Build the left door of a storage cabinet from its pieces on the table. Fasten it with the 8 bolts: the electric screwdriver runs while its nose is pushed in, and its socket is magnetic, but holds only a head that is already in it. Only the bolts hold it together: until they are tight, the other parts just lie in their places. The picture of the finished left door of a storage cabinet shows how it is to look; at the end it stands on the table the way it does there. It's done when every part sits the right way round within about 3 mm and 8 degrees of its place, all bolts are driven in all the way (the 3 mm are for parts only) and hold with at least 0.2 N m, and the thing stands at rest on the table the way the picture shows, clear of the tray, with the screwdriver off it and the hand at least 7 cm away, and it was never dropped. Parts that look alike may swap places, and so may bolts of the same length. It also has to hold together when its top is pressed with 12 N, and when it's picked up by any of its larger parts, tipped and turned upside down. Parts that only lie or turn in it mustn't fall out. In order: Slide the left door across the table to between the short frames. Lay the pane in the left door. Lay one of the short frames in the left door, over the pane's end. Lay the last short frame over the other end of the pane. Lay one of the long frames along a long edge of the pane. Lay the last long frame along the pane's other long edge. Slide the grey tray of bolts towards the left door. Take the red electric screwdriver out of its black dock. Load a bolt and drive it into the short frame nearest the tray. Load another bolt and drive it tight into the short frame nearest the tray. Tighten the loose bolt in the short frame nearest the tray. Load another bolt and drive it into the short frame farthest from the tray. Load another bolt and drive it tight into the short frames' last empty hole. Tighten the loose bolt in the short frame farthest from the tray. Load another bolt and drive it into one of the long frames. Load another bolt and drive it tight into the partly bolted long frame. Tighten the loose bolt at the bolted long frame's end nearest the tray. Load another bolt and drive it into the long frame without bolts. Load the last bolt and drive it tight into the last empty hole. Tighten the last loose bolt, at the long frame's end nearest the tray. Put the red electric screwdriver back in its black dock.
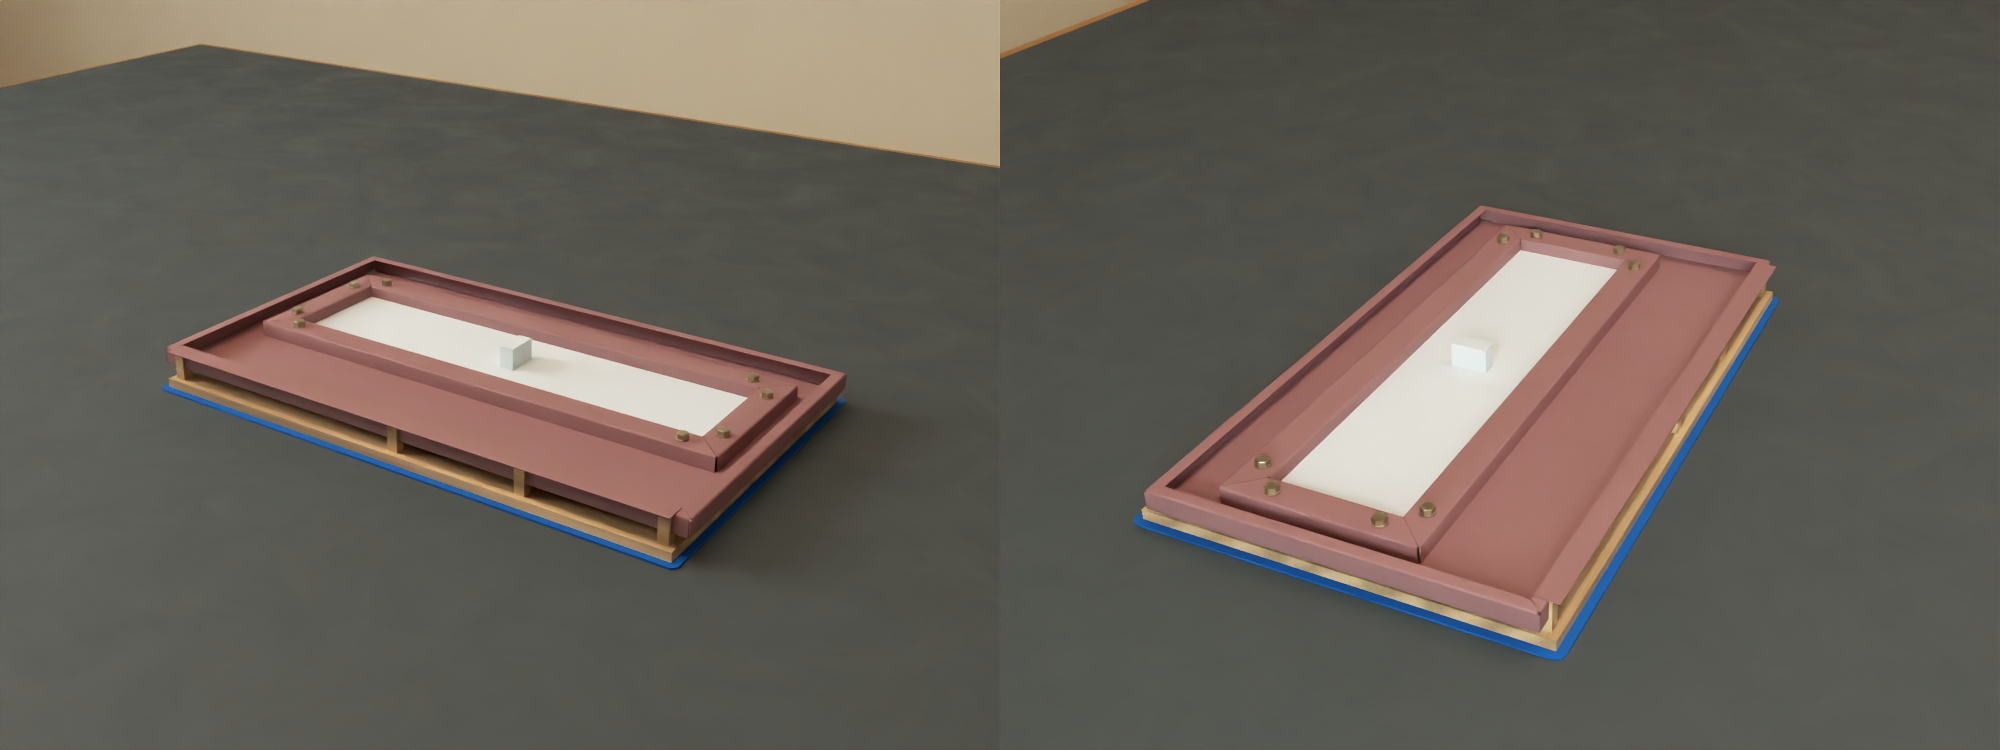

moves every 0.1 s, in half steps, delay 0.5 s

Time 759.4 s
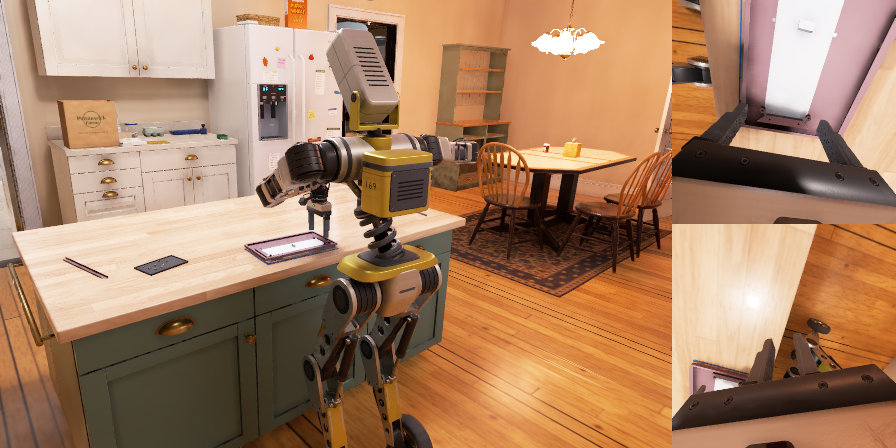C517 R548617700500600500593500463027e617556678 L481637679500600500446500584097e444583617

L429482430500518500500
L431482431500516500500
L431482431498516500500
L432482429498518500500
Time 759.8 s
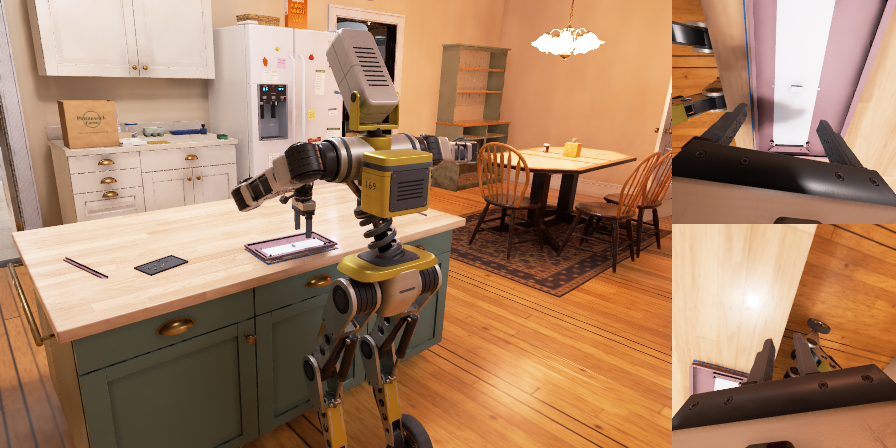C517 R548617700500600500593500463027e617556678 L466633664500600501457499590097e427583604

L432480429498518500500
L431478431500518500500
L431478433500518500500
L431478433498516500500
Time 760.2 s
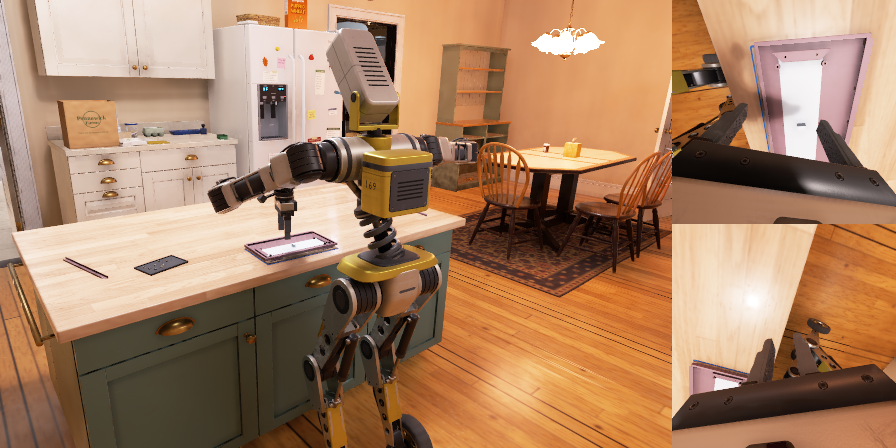C517 R548617700500600500593500463027e617556678 L450629649500600501470499595097e414579586

L433480433498516500500
L436482436500516500500
L443486442500516500500
L454488453500512500500
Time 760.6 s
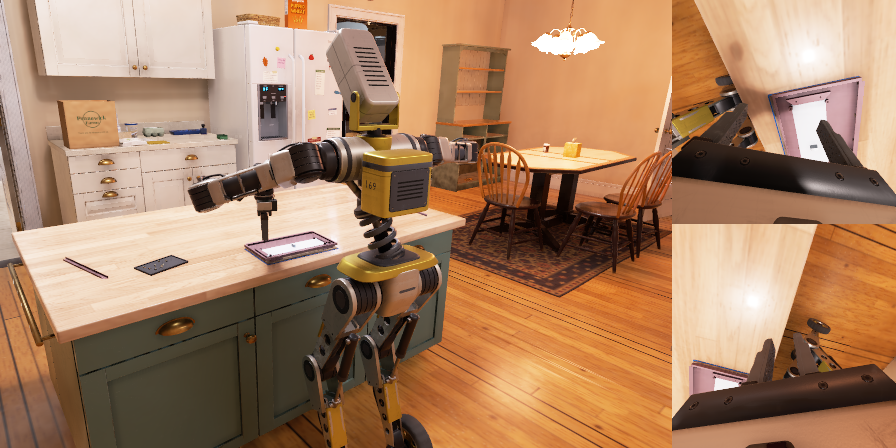C517 R548617700500600500593500463027e617556678 L435624633500600501483499599097e407573566

L469492467500508502500
L482496481
hold
hold
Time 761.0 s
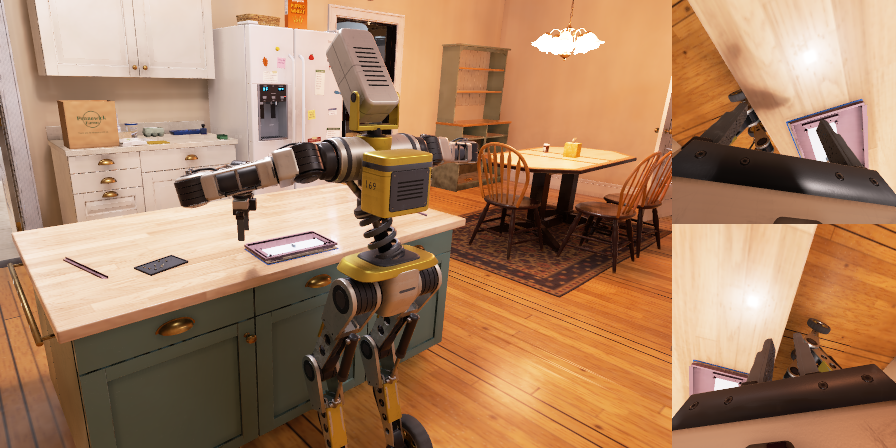C517 R548617700500600500593500463027e617556678 L420620619500600500496500600097e405564548

hold
hold
hold
hold
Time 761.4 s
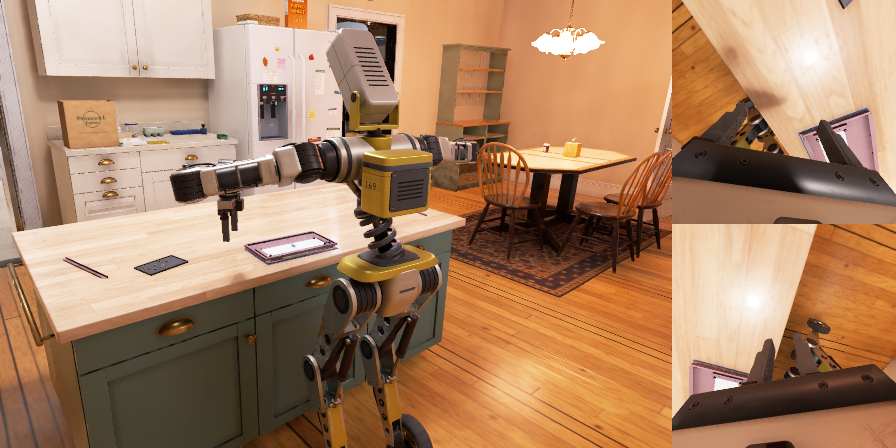C517 R548617700500600500593500463027e617556678 L412618611500600501503499600097e406559538

R498500500 L499500498 B500500503
R494500500500498500500 L498500493 B500500508
R487500503500496500500 L497500487500498498500 B500500515
R481500503500496500500 L496500483500496498500 B500500521
R477500502500496500500 L495500478500494500500 B500500527
R477500502500494500500 L496500476500494500500 B500500533
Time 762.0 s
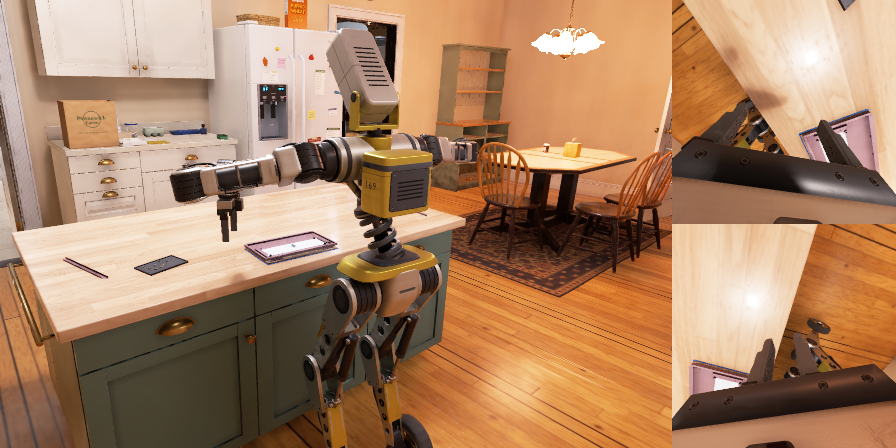C517 R548617700500600500593500463027e617556678 L412618611500600500503500600097e406560539

R477498502500494500500 L496500476500494500500 B500500540
R475498500500494500500 L498500477500494500500 B500500545
R478500498500494500500 L500500477500494500500 B500500550
R480502497 L501500480 B500500555
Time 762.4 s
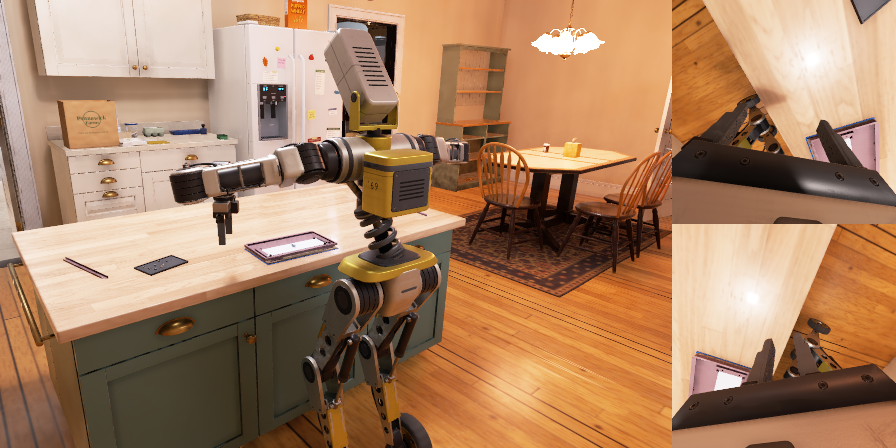C517 R538617701500600500596500471027e610557683 L410618601500600501495499600097e409558531

R482500497502496500500 L501500482500496500500 B500500560
R482500497502496500500 L501500482500496500500 B500500564
R483500496500496500500 L502500484500496500500 B500500568
R485500494500496500500 L504500485500496500500 B500500571
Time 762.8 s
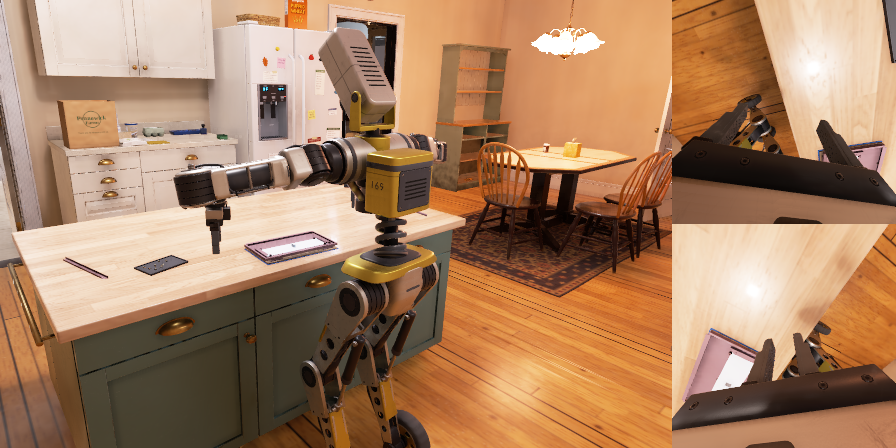C517 R518617701500600500599500488027e592559694 L409618581500600501478499598097e418555512

R489500495500496500500 L503500486498496500500 B500500574
R489500495 L503500486 B500500577
R489500495500498500500 L503500488500498500500 B500500580
R491500494500498500500 L504500491 B500500581
